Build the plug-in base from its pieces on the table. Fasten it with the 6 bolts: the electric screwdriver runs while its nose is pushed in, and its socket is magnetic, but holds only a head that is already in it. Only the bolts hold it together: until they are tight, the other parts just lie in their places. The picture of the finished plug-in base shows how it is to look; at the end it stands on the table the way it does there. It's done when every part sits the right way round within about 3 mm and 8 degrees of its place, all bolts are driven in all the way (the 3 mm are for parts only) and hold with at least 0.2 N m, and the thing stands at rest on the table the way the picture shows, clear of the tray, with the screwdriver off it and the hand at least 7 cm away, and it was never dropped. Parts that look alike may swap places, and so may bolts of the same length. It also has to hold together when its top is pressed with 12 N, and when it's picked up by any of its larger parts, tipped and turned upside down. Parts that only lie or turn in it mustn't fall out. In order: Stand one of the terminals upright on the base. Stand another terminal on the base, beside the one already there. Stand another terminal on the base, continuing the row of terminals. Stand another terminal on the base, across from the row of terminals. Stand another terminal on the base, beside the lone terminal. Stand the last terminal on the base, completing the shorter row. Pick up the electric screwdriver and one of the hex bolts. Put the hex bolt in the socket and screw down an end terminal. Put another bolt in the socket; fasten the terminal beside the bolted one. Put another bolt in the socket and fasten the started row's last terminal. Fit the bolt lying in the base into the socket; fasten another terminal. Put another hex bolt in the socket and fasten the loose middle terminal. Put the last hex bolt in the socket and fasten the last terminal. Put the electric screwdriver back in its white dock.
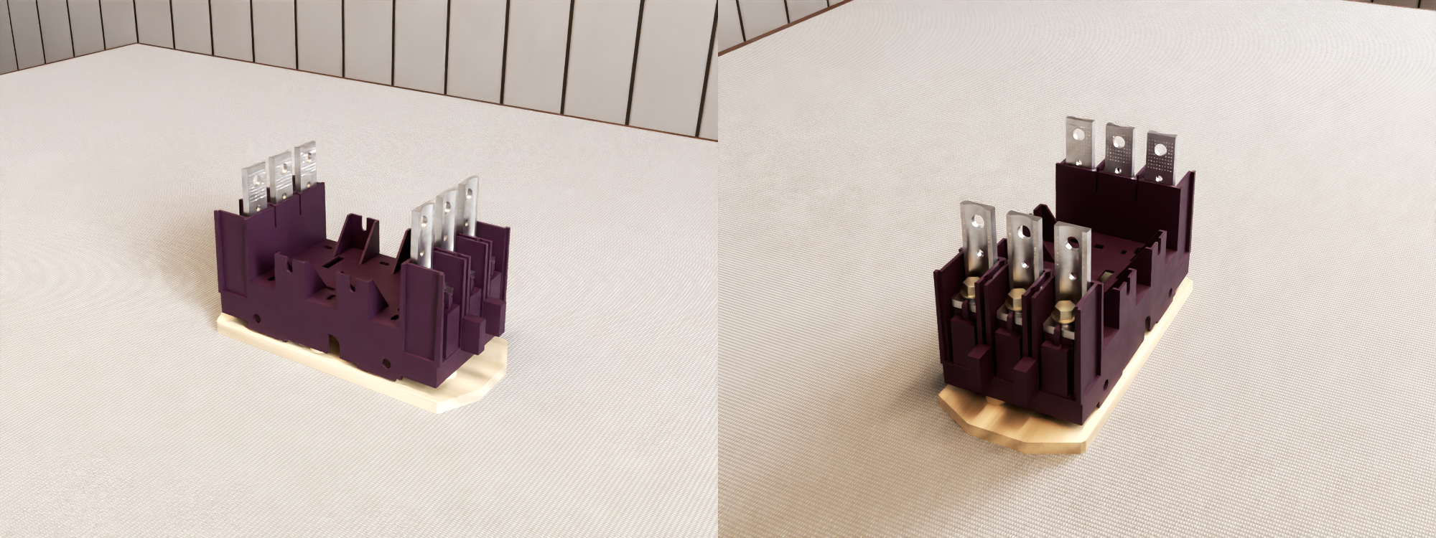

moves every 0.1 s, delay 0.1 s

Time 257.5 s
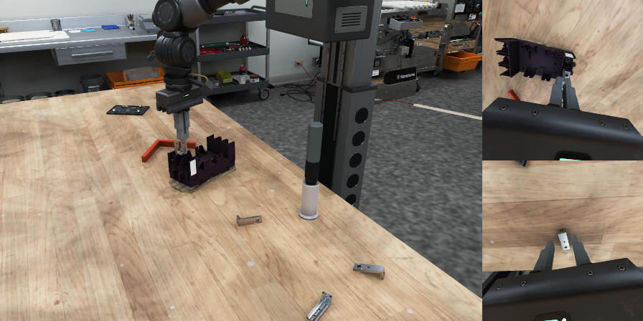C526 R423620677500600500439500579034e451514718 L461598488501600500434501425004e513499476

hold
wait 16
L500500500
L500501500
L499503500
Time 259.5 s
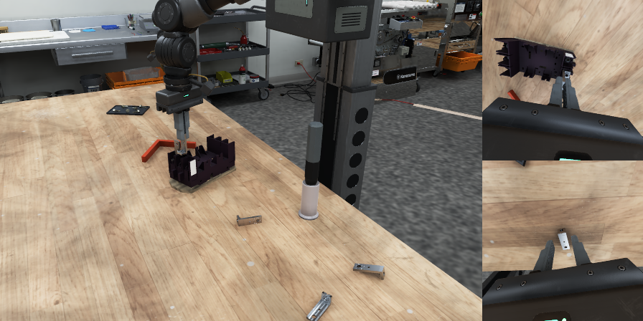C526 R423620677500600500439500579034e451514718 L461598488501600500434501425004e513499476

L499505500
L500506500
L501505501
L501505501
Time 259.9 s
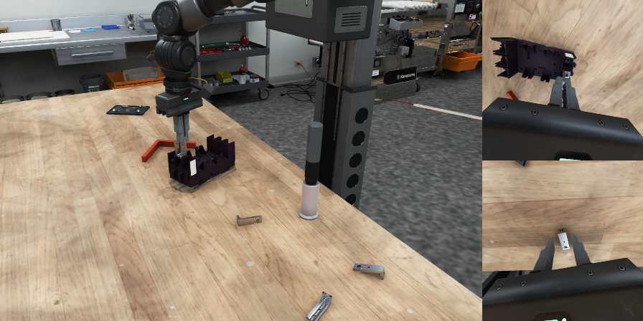C526 R423620677500600500439500579034e451514718 L460600488501600500434501425004e513501477

L501505501
L500505500
L500505501
L501506501
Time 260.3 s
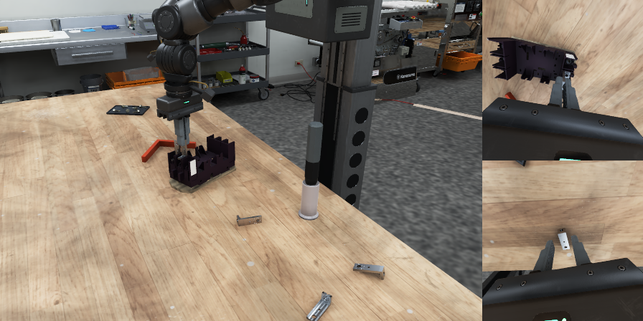C526 R423620677500600500439500579034e451514718 L460602489501600500434501425004e513503477

L501506501
L500505500
L500504500
L500504500
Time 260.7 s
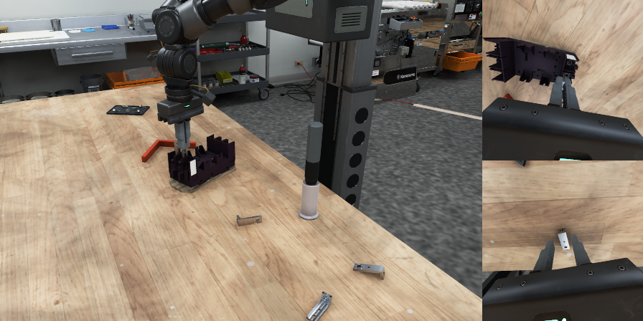C526 R423620677500600500439500579034e451514718 L461605489501600500434500425004e512504477

L501504500
hold
L501502500
hold
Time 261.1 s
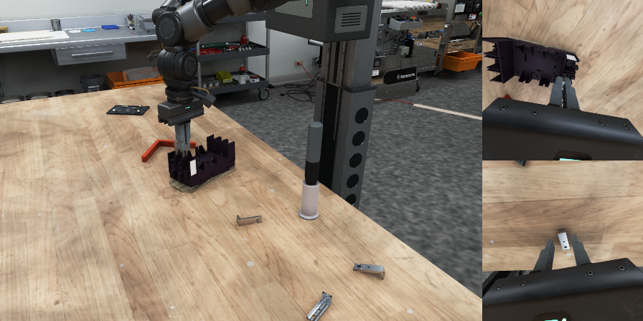C526 R423620677500600500439500579034e451514718 L461605489500600500434500425004e512505477

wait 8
L501502500500500500515
L501502500500500500514
hold
hold
hold
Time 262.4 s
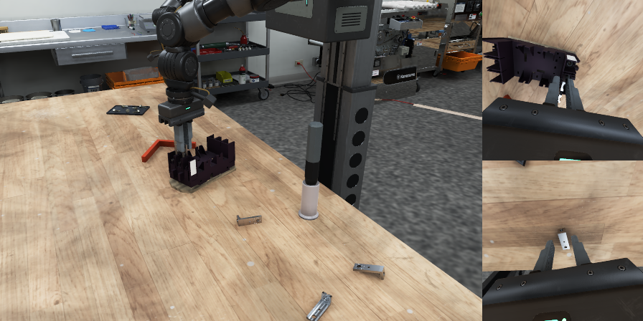C526 R423620677500600500439500579034e451514718 L461606489500600500434500425018e513505477

hold
R501501500 L500499500
R501504500 L500496500
R500507500 L500492500
R500511500 L499487500
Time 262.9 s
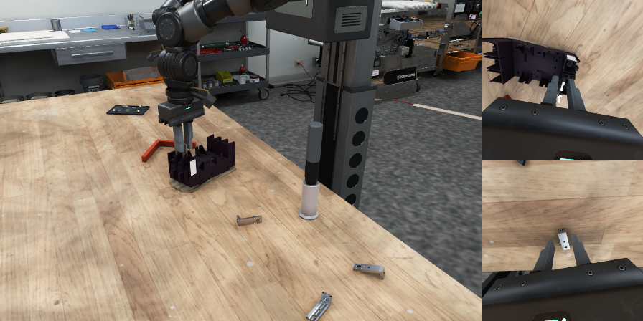C526 R423621677500600500439500579034e450515717 L461605489500600500434500425018e513504477

R500514500 L499483500
R500515501 L500482499
R500514501 L501484499
R501512500 L500488499e500489501
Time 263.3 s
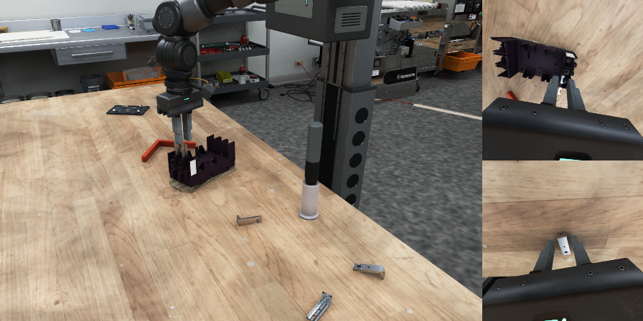C526 R423627677500600500439500579034e449518715 L461598489500600500434500425018e514500476

R501509499 L500493500
R500507500
R500505500
hold
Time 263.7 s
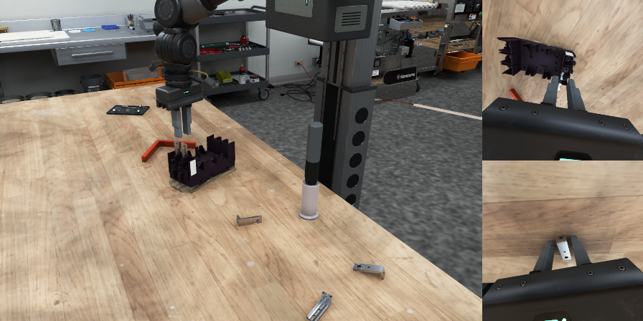C526 R423631677500600500439500579034e449519714 L460596489500600500434500425018e514498476

hold
R500499500500500500466
hold
hold
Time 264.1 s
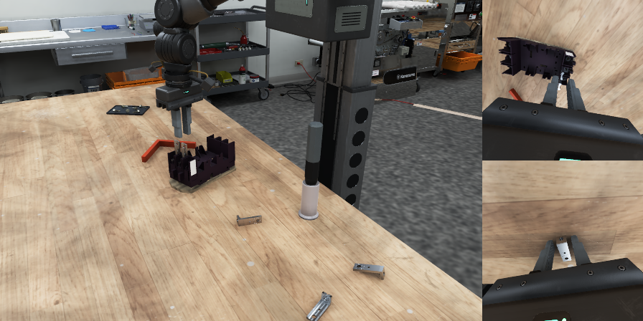C526 R423631677500600500439500579023e449519714 L460596489500600500434500425018e514498476

hold
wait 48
R500499500 L500499501501500500500
R500496500 L499498505503499502500
R500491498 L498497511506498504500
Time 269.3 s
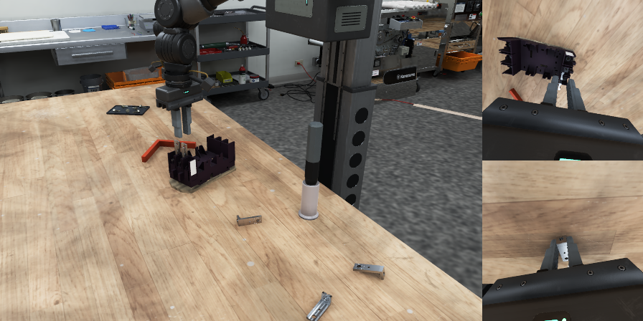C526 R423631677500600500439500579017e449519714 L460595489500600501434501425018e514498476

R501486495499502501500 L497496517509497507500
R502482489497504501500 L495493524513496510500
R503480480495507502500 L493491530517495512500
R503480470493510503500 L492489534520494513504
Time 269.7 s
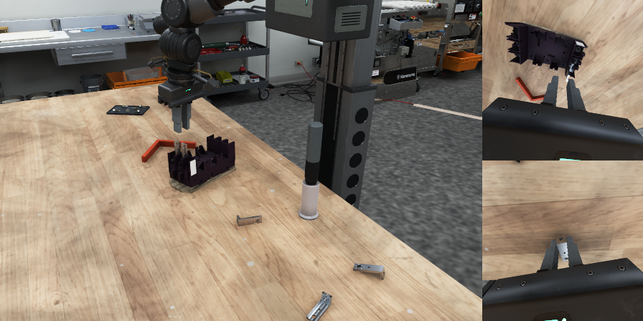C526 R424625674499600497442502582017e450516717 L458593498488598516438505422018e522501468

R504483462490513503500 L491487535522493514500
R504486454487516503500 L491486537524493514500e531523479
R505488451486518502500e498502497 L493484537524494514500
R505489451485518501500 L493484538524495513500
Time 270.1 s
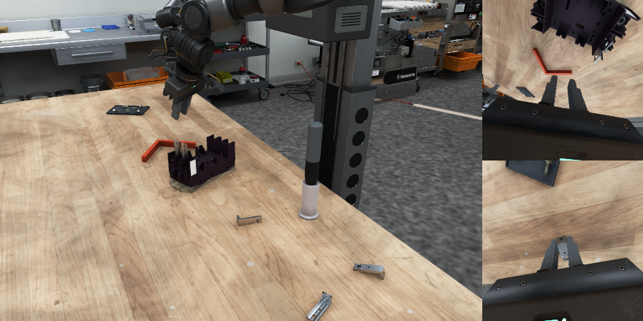C526 R425618657492598483460513591017e450517717 L455588513467584543443519420022e534509460

R504489448484518501500 L491484537524495513500
R505492449484517501500 L492490535522496511500
R504489449484517500500 L490491532519497510500
R505488449483517499500 L491495528515498508500
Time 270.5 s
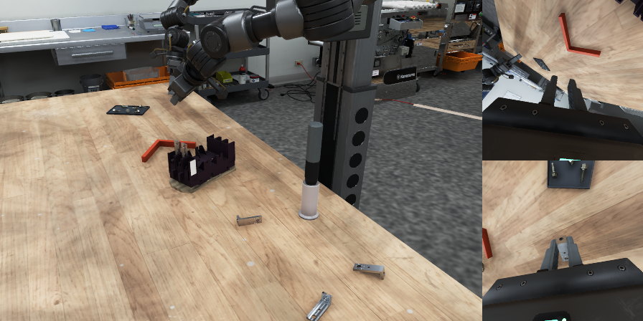C526 R427614635484592464484533593017e448520713 L451582528451560563444534424022e540522458

R505487448483516498500e493510487 L492498524511498505500
R505487450483515497500 L494501517506499503500
R506486449482515497500 L495502511
R507486449482515496500 L496503505501500501504
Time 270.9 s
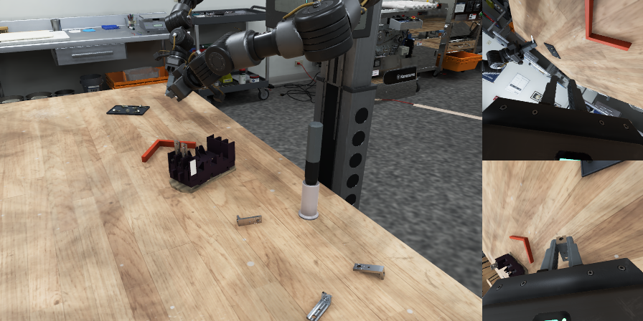C526 R429608613477582447507555583017e445526707 L448582537446548569443540428022e539529461

R506485449482514495500e493519480
R506486450481513495500 L500500501
R506487450481513494500
R506487450481513493500
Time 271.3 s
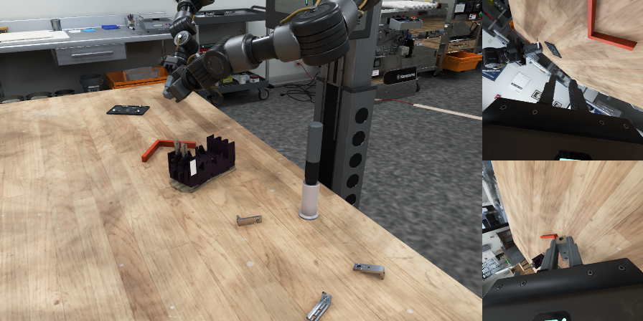C526 R432602592470568433527574562017e443535698 L447582538446547570443540429026e538530461

R505487450480512493500e500529473
R506487451480510493500
R506485451480509492500 L500501500500500500503
R507485452480509492500
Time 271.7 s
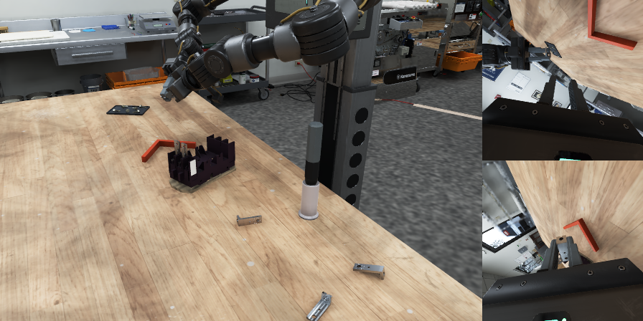C526 R434597570465551421545583533017e444548685 L447582538446547570443540428026e538530461

R507485454480508492500
R507487459482506492500e510528468 L501499500500500500495
R506490465485505493500
R505493472488504495500
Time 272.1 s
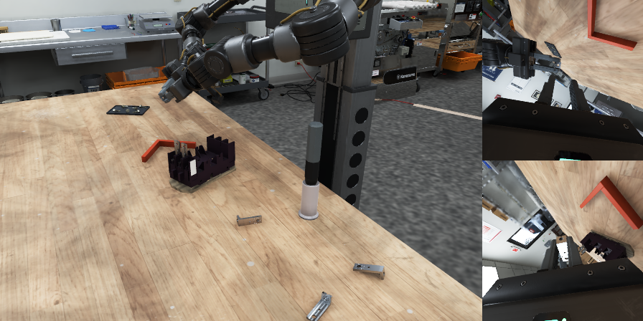C526 R437591552461533414557582505017e448559672 L447582538446547570443540428029e538530461

R503495482492502497500 L500500500500500500505
R502497490495501498500
R501498496
hold
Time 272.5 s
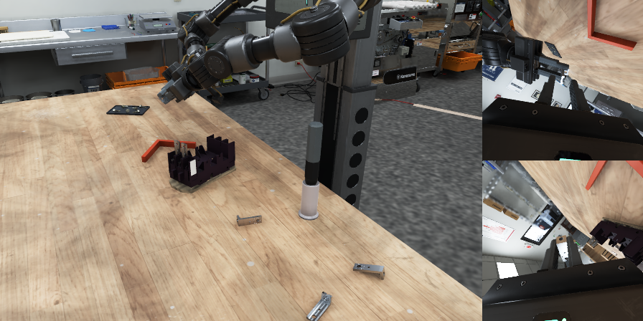C526 R439589545460526412561579495017e450563668 L447582538446547570443540428026e538530461

hold
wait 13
L499500501
L498500501
L496502503
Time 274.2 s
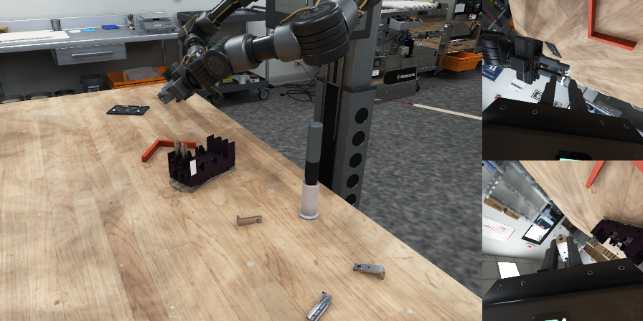C526 R438589545460526412561579495017e450563668 L447582538446547570443540428024e538530461

L494504505
L494504507
L494504507
L495503506
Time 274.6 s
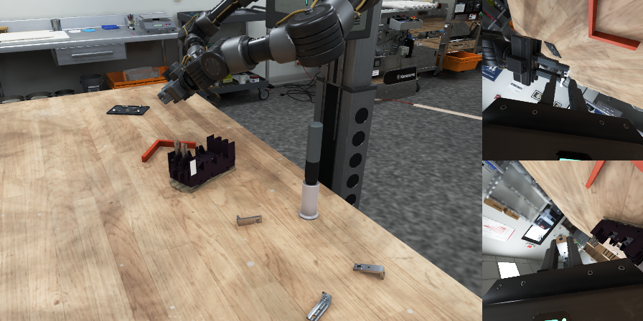C526 R438589545460526412561579495017e450563668 L445584540446547570443540429024e535531464

L497502505
L498501503
hold
hold
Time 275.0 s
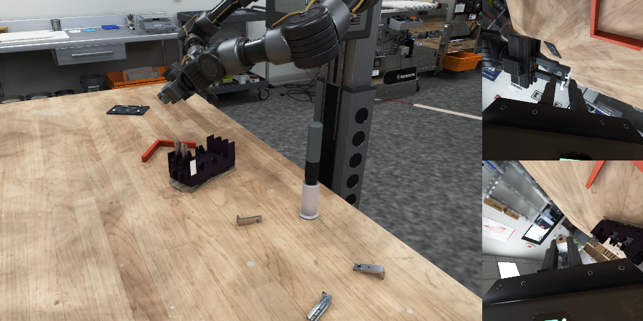C526 R438589545460526412561579495017e450563668 L443585542446547570443540429024e534532465

L500500500500500500476
hold
hold
hold
hold
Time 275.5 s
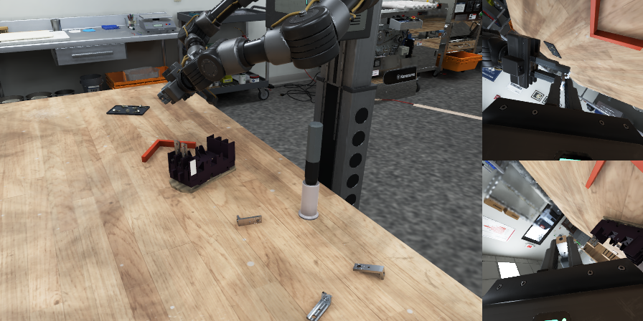C526 R438589545460526412561579495017e450563668 L443585542446547570443540429004e534532465

hold
R500500500500500500517
hold
hold
hold
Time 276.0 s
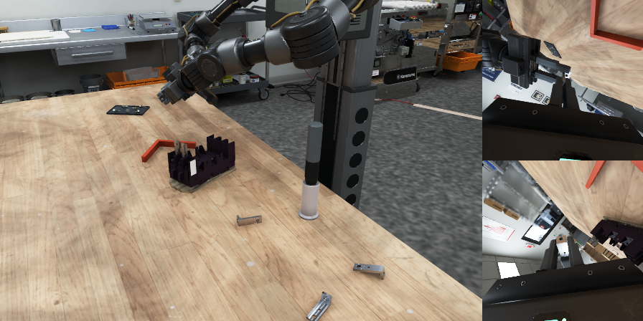C526 R438589544460526412561579495034e450563668 L443585542446547570443540429004e534532465

hold
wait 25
R502499504
R504497508
R506496512
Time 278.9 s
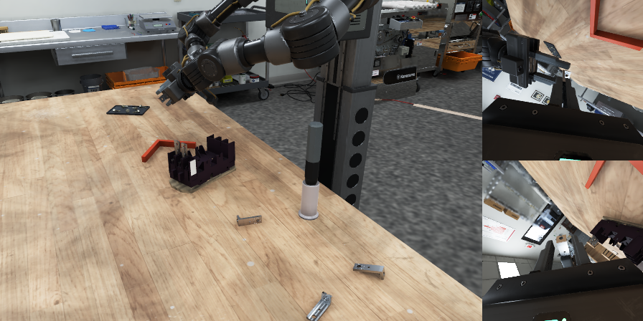C526 R439589546460526412561579495034e450563669 L443585542446547570443540429004e534532465

R508496515
R507496520502500499500e497493517 L501499499499500499500
R504495523505500498500 L502499496498500499500
R499496525509500496500 L504499488494501497500
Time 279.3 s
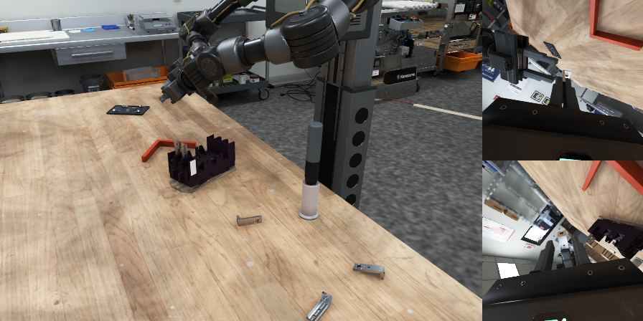C526 R441587554460529413562578498034e449560676 L444584541446549569443540428004e534531464

R495499526513499494500 L508498481490502495500
R490500529517499492500 L511495472485502493500
R487501533520500491500 L515493464481503491500e497456493
R486501533520500491500 L518491456478505488500
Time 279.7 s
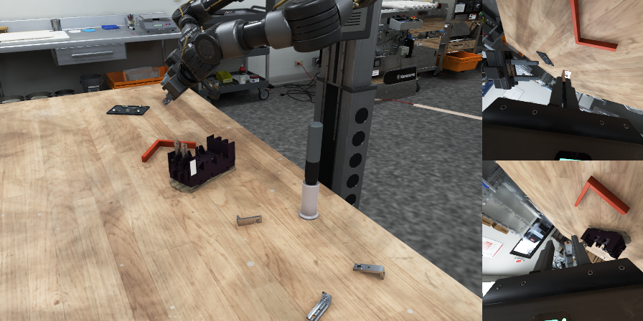C526 R438587566465552422570570515034e441543683 L448583530454566559444530423004e534518461

R486501529518500492500 L519490450476506487500
R489502522514500493500 L520491447475506486500
R493502514510500495500 L521494449476506485500e488455509
R497501508e494485494 L520500450477506485500
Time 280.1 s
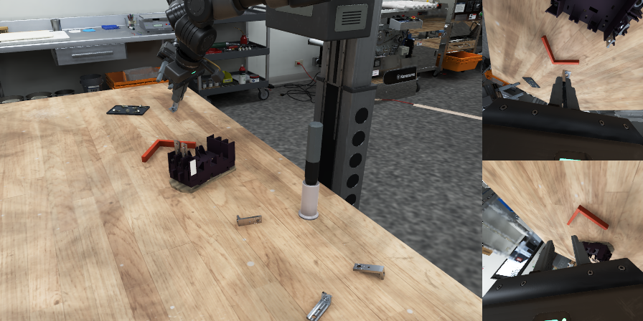C526 R434587576470569434576559527034e435528683 L456579509473590535441514420004e531499462

R499500503503500499500 L519506451477506485500
L517511456480506487500
L514516463483505488500
L510519472487504490500
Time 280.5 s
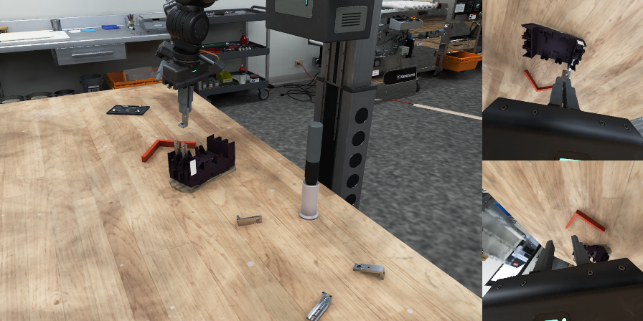C526 R434587577471571436577558529034e434525682 L464583490493599509437503423004e524491468

L507520481490503493500
L504520488494502496500
L502519494497501498500
L501518498
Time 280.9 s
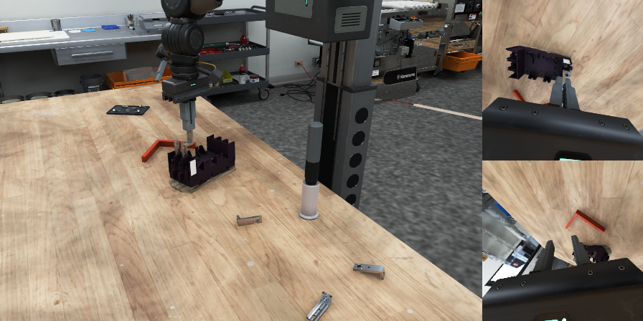C526 R433587577471571436577558529034e434525682 L465592484501600500434500425004e519495472

L501516499
L500512499
L500509500
L500505500
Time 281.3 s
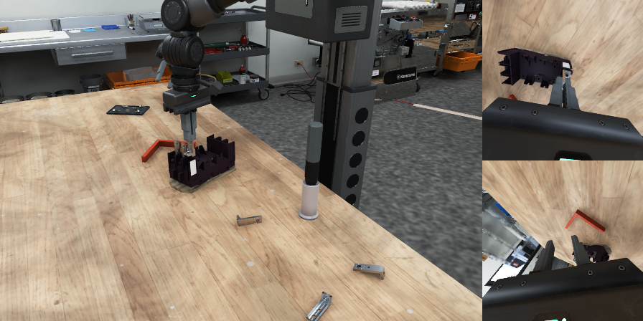C526 R433587577471571436577558529034e434525682 L466597484501600500434500425004e518499472

hold
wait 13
L500500500
L500502501
L500503501
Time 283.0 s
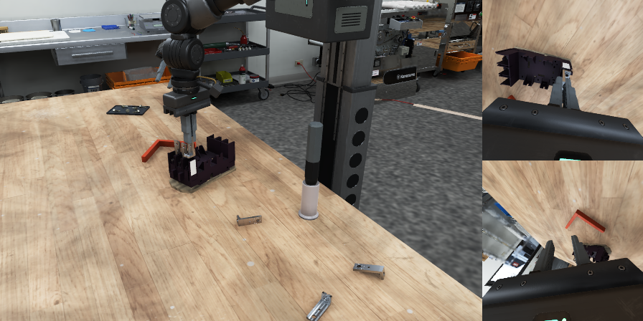C526 R433587577471571436577558529034e434525682 L465598484500600500434500425004e518499472

L500504501
L500505501
L500505501
L500505500
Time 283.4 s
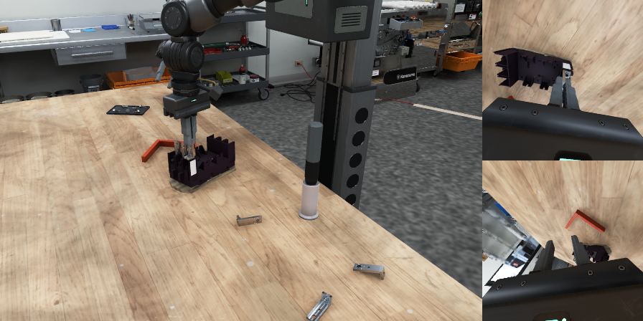C526 R433587577471571436577558529034e434525682 L465600484501600500434500425004e517501472

L501505500
L501505501
L501505502
L500506502
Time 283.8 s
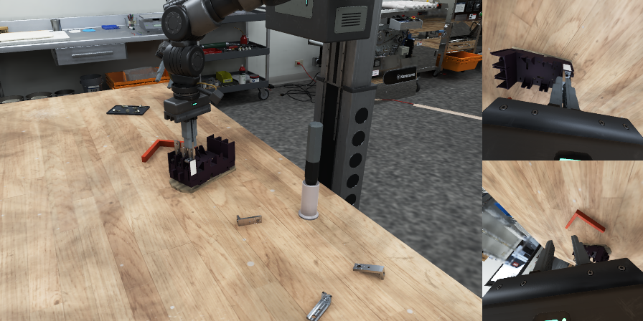C526 R433587577471571436577558529034e434525682 L466602484500600500434500425004e517502472

L500506501
L501506500
L501505500
L500505500e498500502
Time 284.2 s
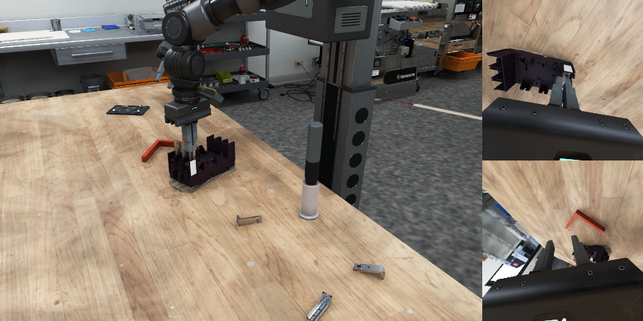C526 R433587577471571436577558529034e434525682 L466605485500600500434500425004e517504473

L500504501
L500502500
L500500500
hold
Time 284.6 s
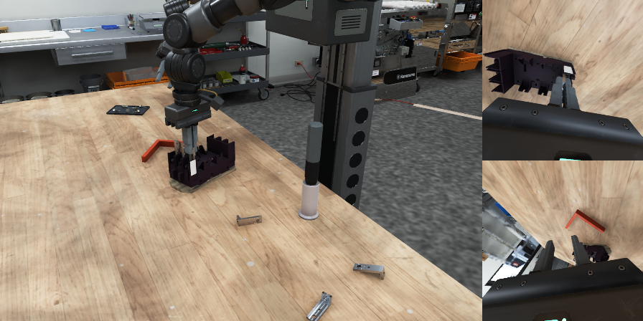C526 R433587577471571436577558529034e434526681 L466606485501600500434500425004e516504473

hold
hold
hold
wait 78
L500500500500500500514
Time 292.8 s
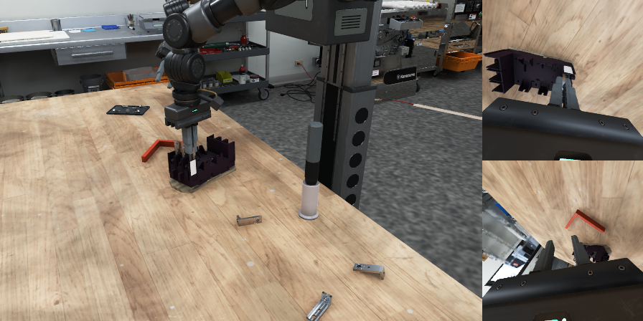C526 R433587577471571436577558529034e434526681 L466606485500600500434500425004e516504473

hold
hold
hold
hold
L500497501
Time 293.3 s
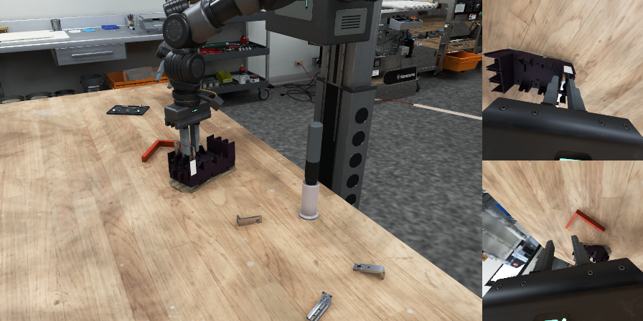C526 R433587577471571436577558529034e434526681 L466606485500600500434500425018e516504473

L501493501
L500488500
L500483499
L500476500
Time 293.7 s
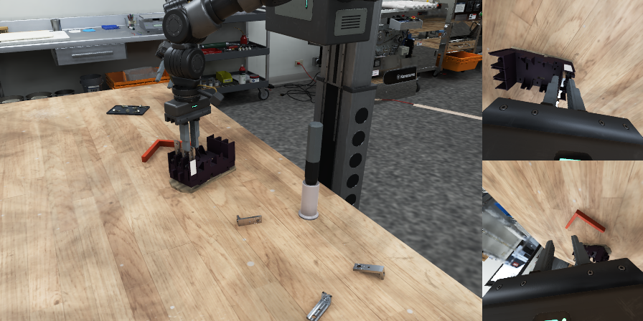C526 R433587577471571436577558529034e434526681 L465601485500600500434500425018e517501473

L500471501
L500470501
L500473500
L501480499
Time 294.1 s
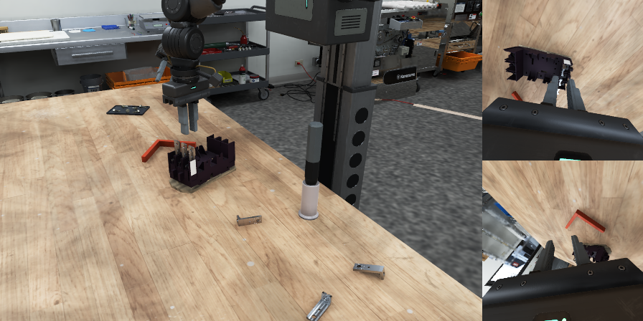C526 R433587577471571436577558529034e434526681 L465589485500600500434500425018e519493472

L500486499
L500493499
hold
hold
